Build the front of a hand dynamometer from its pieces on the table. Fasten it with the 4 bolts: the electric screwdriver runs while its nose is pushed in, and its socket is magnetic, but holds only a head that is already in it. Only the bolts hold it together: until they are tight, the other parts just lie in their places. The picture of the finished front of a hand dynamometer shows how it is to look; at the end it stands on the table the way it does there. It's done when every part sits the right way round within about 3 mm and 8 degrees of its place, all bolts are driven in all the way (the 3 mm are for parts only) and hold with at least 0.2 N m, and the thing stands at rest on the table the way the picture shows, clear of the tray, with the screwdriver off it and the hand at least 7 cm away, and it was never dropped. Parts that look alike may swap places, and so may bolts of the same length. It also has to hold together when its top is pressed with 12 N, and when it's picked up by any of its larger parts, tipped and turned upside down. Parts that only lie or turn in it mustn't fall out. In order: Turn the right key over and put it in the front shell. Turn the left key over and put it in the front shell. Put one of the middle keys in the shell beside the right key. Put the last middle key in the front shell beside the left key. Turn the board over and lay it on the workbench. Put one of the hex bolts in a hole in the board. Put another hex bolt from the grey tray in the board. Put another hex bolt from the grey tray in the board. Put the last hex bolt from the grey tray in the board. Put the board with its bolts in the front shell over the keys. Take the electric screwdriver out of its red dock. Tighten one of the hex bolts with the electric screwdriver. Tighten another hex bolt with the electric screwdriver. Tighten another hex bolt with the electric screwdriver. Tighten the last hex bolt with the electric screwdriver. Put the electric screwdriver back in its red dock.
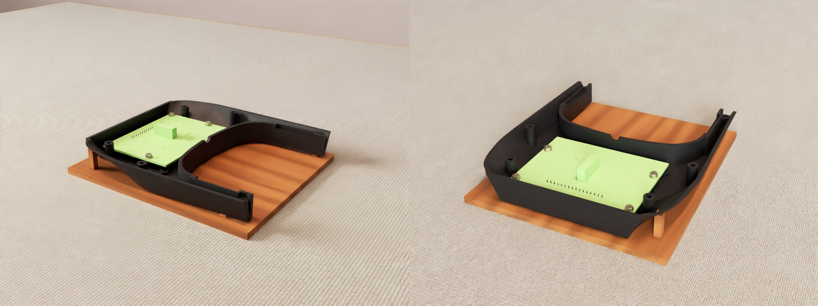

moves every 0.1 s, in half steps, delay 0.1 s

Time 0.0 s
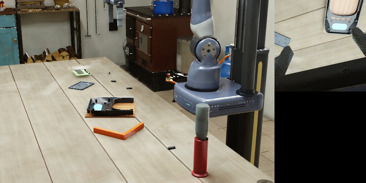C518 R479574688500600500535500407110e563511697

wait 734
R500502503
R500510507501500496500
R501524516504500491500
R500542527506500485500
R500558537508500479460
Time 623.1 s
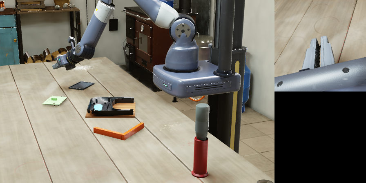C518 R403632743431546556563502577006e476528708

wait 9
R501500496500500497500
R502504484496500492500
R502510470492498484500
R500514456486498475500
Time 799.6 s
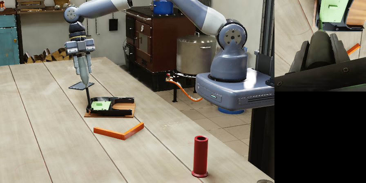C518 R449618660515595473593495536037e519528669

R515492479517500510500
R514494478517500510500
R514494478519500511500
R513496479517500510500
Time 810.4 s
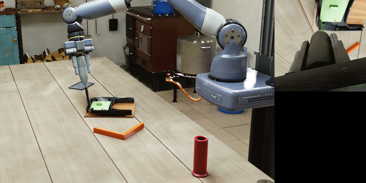C518 R448619661518593468593494536037e516534673

R506498495502500501500
R507494490505500504500
R511492485510500507500
R513492482513500509500
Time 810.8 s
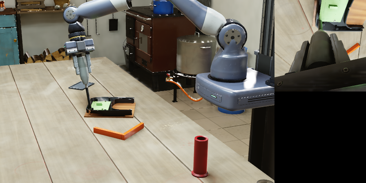C518 R449618659515595474593495536037e518530670

R515492479515500511500
R514492478516500509500
R513492475517500510500
R513492475517500510500
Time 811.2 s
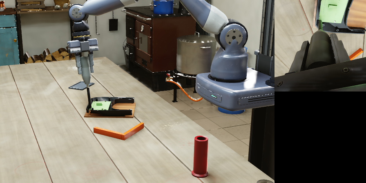C518 R452617654507599488593498536037e523523664

R514494478516500512500
R511494481515500511500
R511494485511500508500
R508496489508500506500
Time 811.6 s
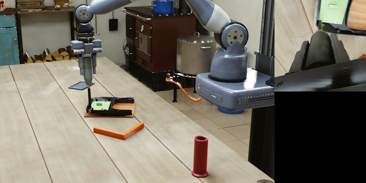C518 R454616651501600498593500536037e528518659

hold
hold
hold
hold
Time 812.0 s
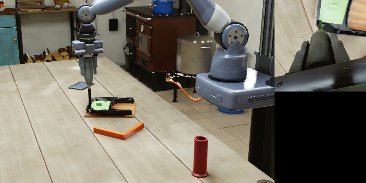C518 R454616650500600500593500536037e529517658

hold
hold
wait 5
R503498500
hold
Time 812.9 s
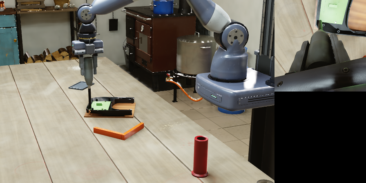C518 R455616650500600500593500536037e529517658

R502502501
R503504502
R503506502
R503506500
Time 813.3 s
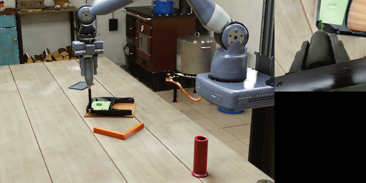C518 R455617650500600500593500536037e528517658

R503508500
hold
R504506501
R504508501
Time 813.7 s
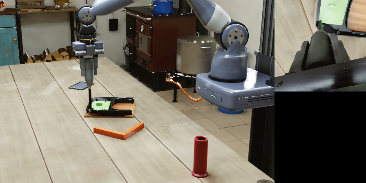C518 R455617650499600500593501536037e528517658

hold
R503508500
R503510500
R503510500
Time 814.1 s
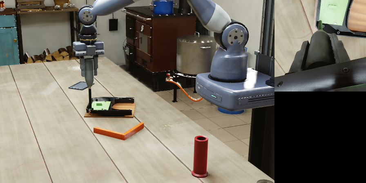C518 R455618650499600500593501536037e528517658

hold
R503510500
hold
hold
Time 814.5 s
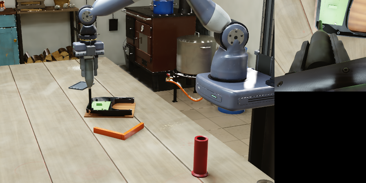C518 R455618650499600500593501536037e528518658

hold
hold
hold
hold
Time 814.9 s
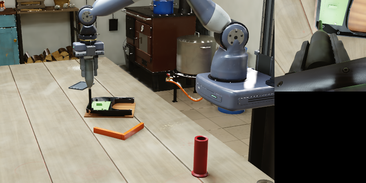C518 R455618650499600500593501536037e528518658

hold
R502508501
hold
R503508500
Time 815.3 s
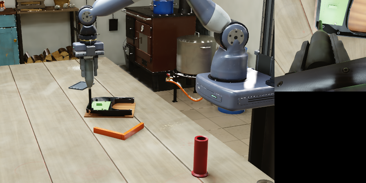C518 R455618651500600500593501536037e528518658

hold
hold
R503510500
hold
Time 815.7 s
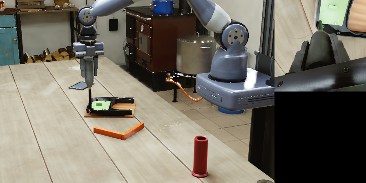C518 R455618650499600500593501536037e528518658

hold
hold
hold
hold
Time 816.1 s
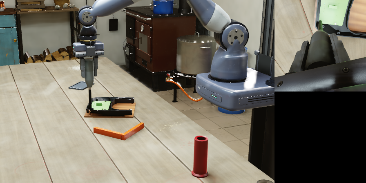C518 R455619650499600500593501536037e528518658

hold
hold
hold
hold
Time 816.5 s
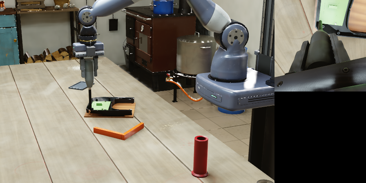C518 R455619650499600500593501536037e528518658

hold
R501508498
hold
hold
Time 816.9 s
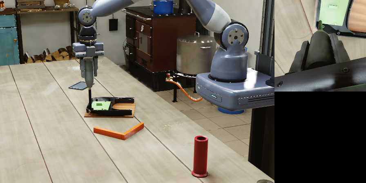C518 R455619650500600500593500536037e528518658

hold
hold
R503508500
hold
hold
R503508500
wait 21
R504508501
R504506501
R504502501
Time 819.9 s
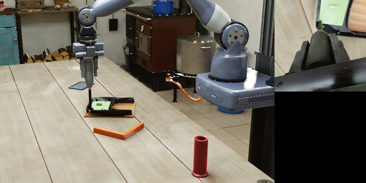C518 R455619650499600500593501536037e528518658

R503500500
R502500497503502500500
R500498493507502498500
R499500487512500497500
